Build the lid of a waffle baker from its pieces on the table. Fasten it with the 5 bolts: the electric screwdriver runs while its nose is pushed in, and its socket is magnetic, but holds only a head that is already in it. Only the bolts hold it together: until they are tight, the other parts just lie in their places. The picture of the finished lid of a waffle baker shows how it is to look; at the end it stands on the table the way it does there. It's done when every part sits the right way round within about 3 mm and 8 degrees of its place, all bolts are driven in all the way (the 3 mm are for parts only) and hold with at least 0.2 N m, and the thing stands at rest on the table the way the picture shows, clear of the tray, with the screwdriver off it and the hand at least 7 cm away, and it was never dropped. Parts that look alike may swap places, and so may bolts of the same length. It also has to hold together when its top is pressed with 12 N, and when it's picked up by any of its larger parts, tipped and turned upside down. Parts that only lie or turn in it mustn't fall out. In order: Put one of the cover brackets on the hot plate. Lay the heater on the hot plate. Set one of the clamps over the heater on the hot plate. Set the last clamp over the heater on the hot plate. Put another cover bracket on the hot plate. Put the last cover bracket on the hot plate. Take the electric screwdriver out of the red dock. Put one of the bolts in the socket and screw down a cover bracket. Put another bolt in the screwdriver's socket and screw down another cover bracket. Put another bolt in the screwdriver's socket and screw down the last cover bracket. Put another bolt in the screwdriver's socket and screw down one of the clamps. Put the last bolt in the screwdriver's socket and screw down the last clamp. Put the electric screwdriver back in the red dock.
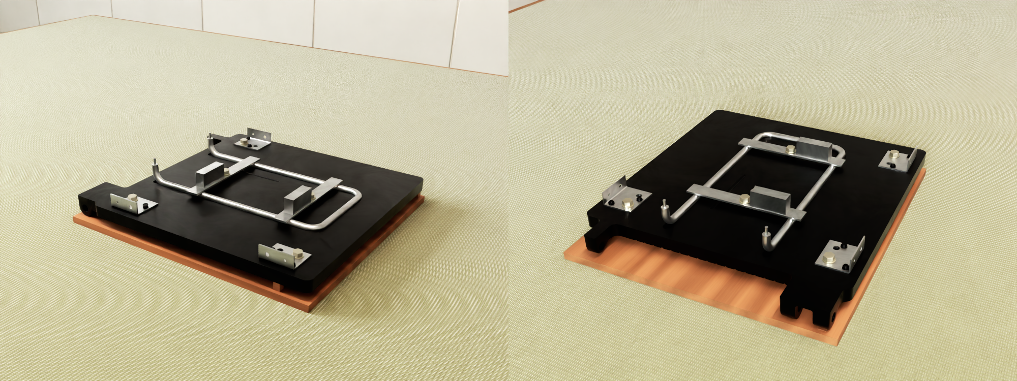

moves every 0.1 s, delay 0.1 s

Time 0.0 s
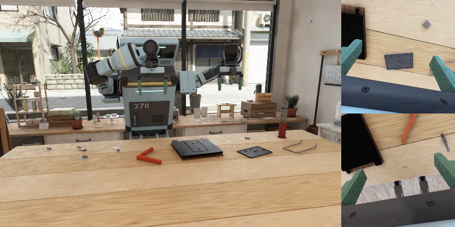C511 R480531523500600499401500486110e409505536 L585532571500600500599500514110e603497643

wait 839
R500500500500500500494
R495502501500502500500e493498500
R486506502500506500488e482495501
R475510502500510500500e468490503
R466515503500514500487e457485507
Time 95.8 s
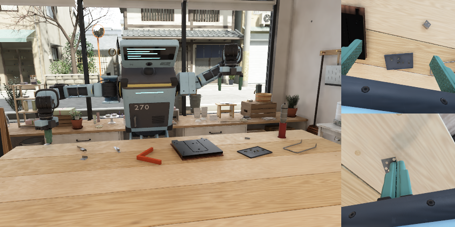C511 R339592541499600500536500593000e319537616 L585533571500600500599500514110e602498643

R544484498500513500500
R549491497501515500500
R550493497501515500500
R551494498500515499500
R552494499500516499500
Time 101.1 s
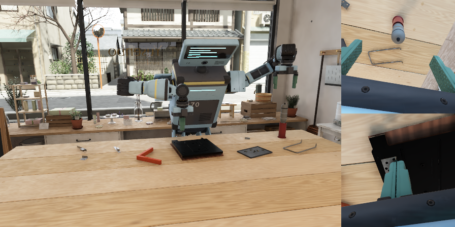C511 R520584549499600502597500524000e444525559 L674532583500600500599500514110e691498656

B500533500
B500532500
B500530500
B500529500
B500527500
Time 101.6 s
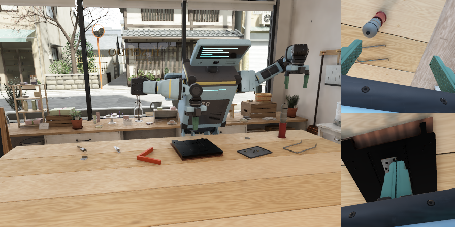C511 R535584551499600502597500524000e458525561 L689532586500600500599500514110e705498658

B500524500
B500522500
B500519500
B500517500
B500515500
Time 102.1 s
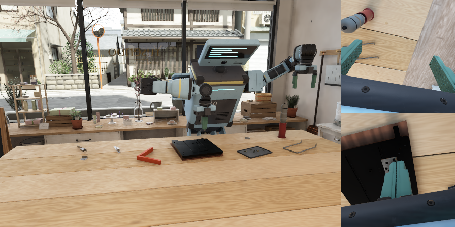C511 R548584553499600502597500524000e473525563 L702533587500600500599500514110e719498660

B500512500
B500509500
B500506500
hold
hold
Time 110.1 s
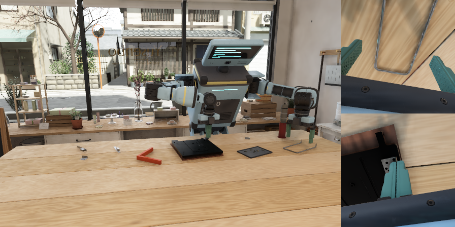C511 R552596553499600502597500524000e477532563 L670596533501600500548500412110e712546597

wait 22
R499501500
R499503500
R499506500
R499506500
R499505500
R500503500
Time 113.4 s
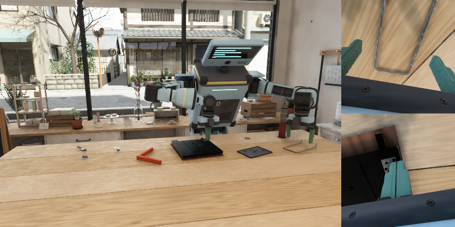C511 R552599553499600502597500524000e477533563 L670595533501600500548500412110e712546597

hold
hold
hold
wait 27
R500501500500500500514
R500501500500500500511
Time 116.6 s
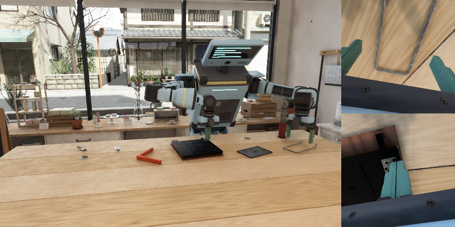C511 R552599553499600502597500524000e477533563 L670596533501600500548500412110e712546597

hold
hold
hold
R500494500
R500484500
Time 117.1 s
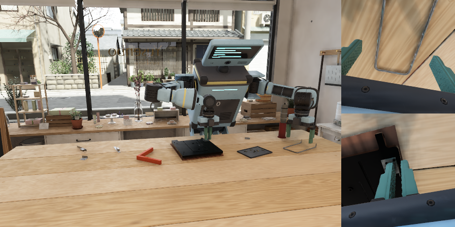C511 R552599553499600502597500524011e477533563 L670596533501600500548500412110e712546597

R500479500
R500479501
R500484500
hold
R500499500
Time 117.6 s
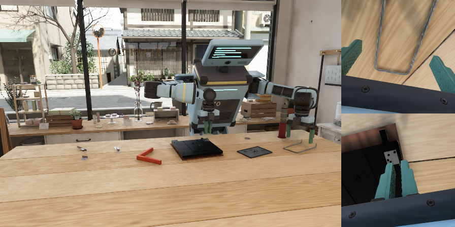C511 R552590554499600501597500524011e476529564 L670596533501600500548500412110e712546597

hold
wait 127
L500502500500500500495
L501509500
L501515499500500500490
L501519499
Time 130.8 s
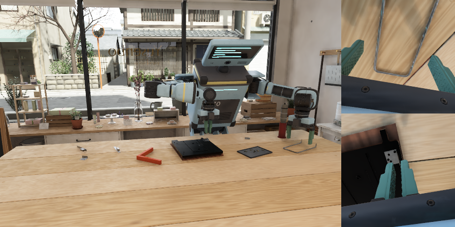C511 R552590554499600502597500524011e476529564 L670598533501600500548500412099e712547598

L501518498
L501514499
L500510500
L500508500
L500507500500500500503
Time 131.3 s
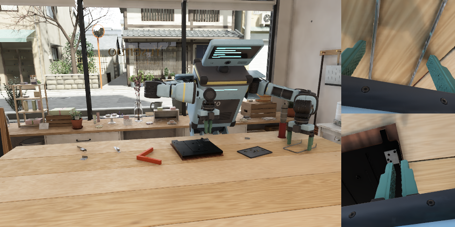C511 R552590554499600502597500524011e476529563 L670606533501600500548500412099e711550598

hold
L500501500500500500496
L500501500500500500460
L501501500500500500460
L501501500500500500460
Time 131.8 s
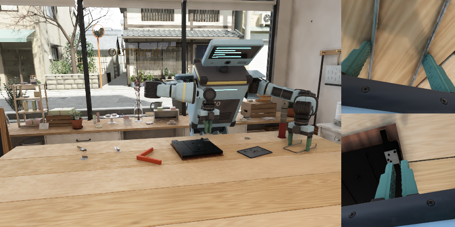C511 R552589554499600502597500524011e476529564 L670607533500600500548500412085e711551598

L501501500500499500490
L501501500500499500490
L501501500500500500490
hold
hold
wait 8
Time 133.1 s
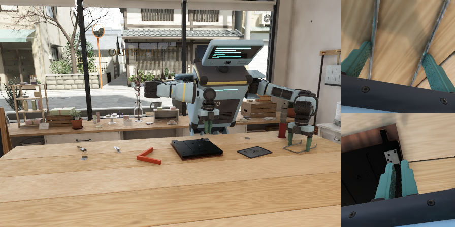C511 R552590554499600502597500524011e476529563 L670607533500600500548500412084e711551598

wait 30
R500497500 L500496500
R499489499 L500487500
R493483497 L497475500499499500500
R482483492 L493464501500497500500
R472485488 L485459501500494500500e497483491
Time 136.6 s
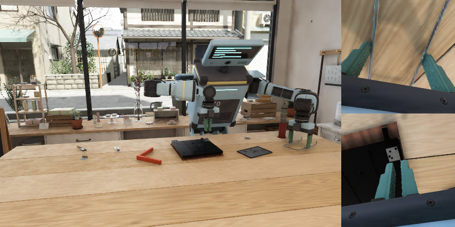C511 R550584553499600502597500524011e473527566 L670600533500600500549500413084e712548597

R466488485e474495522 L473463500500489500500
R467492486 L464468500500484500500e485488481
R475495489e483498516 L460472500500482500500
R485498494500500500500 L459477503501482500500e480495478
R495496496e496497504 L459474500500481500500e479487478
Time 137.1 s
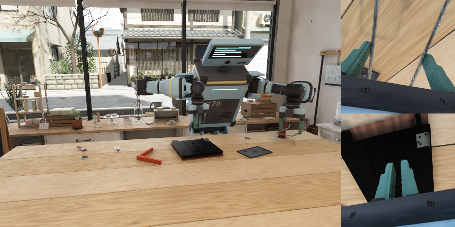C511 R534579546500600501597500524011e463526575 L653581534501600500570499429084e704540588

L458482503501481500500e478485479
L455481501499480500500
R500501500 L452490503500479501500
L451495503500478501500e469493480
L451500503500478500500e468485482
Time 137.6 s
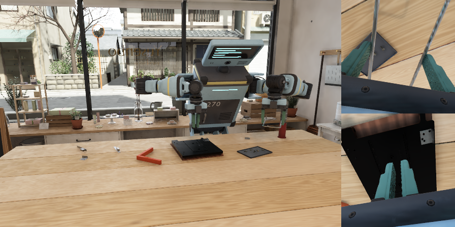C511 R533579546500600501597500524011e463526576 L631573535500600500590500456084e692535579

L452505502500478500500
L452509501500479501500e465497485
L455515501500480501500
L456516501499480500500
L457517502500480500500
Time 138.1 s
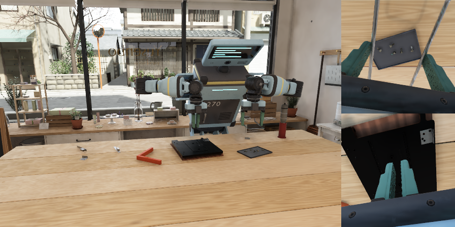C511 R533579546500600501597500524011e463526575 L602578537500600500600500499084e669533569

L461515501500482500500
L471511501500487500500
L483507501499492501500
hold
L499500500
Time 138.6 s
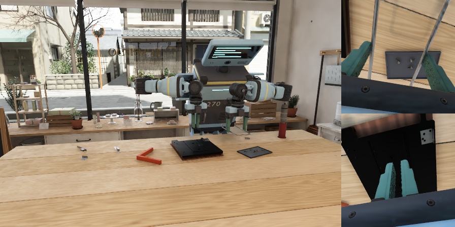C511 R533579546500600501597500524011e463526575 L587584538500600500597501524084e658536567

hold
hold
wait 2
B500499500
B500495500
B500490500
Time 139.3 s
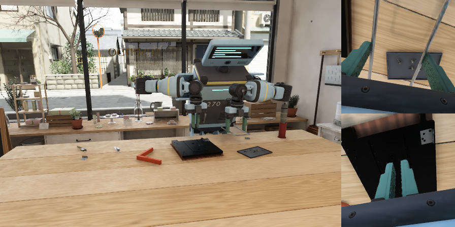C511 R533579546500600501597500524011e462526575 L586584538499600499597501524084e657536567

B500484500
B500479500
B500475500
B500472500
B500469500
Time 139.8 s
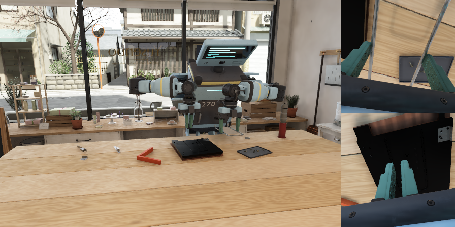C511 R523579544500600501597500524011e454526574 L576584536499600499597501524084e649536566

B500467500
B500465500
B500464501
B500463501
B500464500
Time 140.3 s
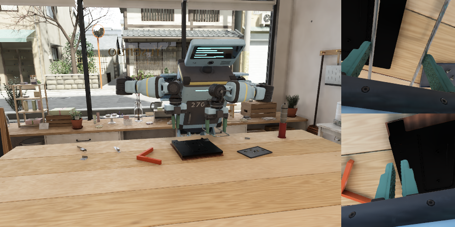C511 R504579541500600501597500524011e436526572 L557584534499600499597501524084e630536563

B500465500
B500467500
B500470500
B500474500
B500477500
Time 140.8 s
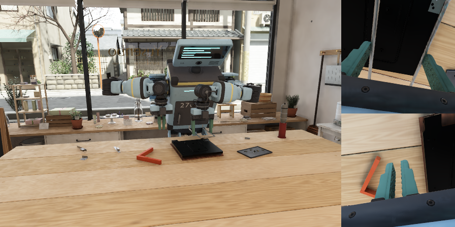C511 R486579539500600501597500524011e417526569 L539584531499600499597501524084e612536561

B500481500
B500486500
B500492500
B500496500
hold
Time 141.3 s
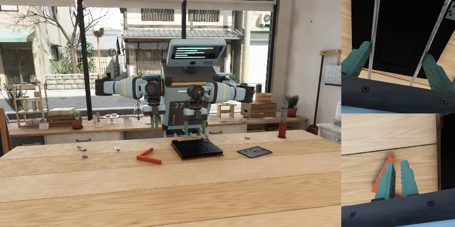C511 R478579538500600501597500524011e408526568 L532584530499600499597501524084e603536559

hold
hold
hold
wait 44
R497500500500499500505 L500502500
R488502501500498500500 L501508500
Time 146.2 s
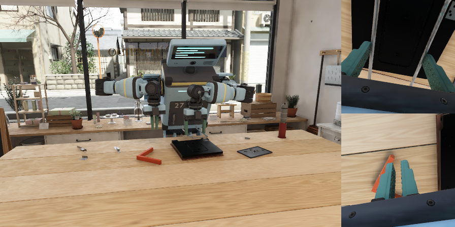C511 R478579538500600501597500525016e407526568 L532584530499600499597501524084e603536559

R477503501501496499500 L501515500
R465504501501494499500 L502522499
R457504501501492499506 L502524499
R453505502502492499500 L502520501
R452506501502492499504 L501513502
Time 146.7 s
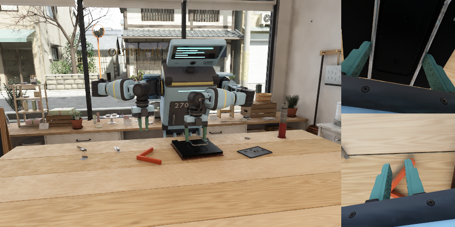C511 R461581538501600503594498534022e399529579 L532594530499600500597501524084e603541560

R452507501501491499500
R451508501501491498503
R451508502501492498500
R451508502501492499500
R452508502501491499500
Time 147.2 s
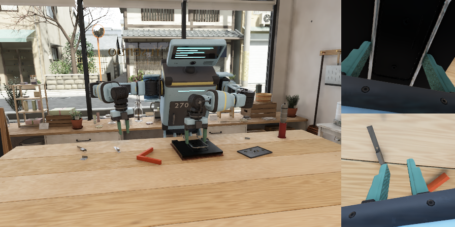C511 R435585540504600506587494549029e389532599 L533596530499600499597501524084e604543560

R452508501502491499505
R452507501501491499500 L500500500
R451507501501492499500
R452506502501492498500
R453506502501491498500e498504510
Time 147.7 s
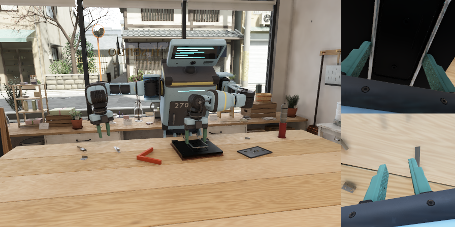C511 R409589540506599509578490562034e386533611 L533596530499600499597501524084e604543560

R453507502501491499500 Le500498500
R454507502501491499505e500503504
R455507503500492498500
R459508504500493498497
R468505502500494499500
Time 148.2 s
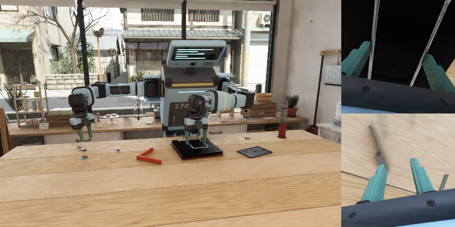C511 R381593543509599511566486574036e386534614 L533596530499600499597501524084e604544560

R480504501501496500500
R491501500
hold
R500500500
hold
hold
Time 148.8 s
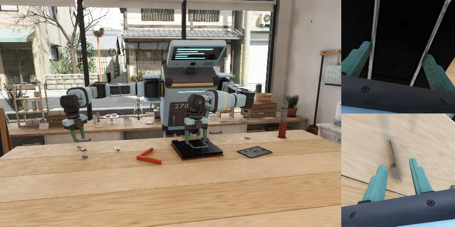C511 R376594543508599513563485576036e386534613 L533596530499600499597501524084e604544560

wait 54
L500501500
L500504500
L501506501
L501506501
L501505500
L500505500
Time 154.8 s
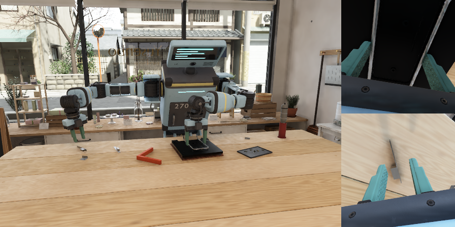C511 R376594543508599513563485576036e386534613 L533599530499600500597501524084e604545560

L500505500501500500500
L500504500
L500503500
L500502500
L500502500
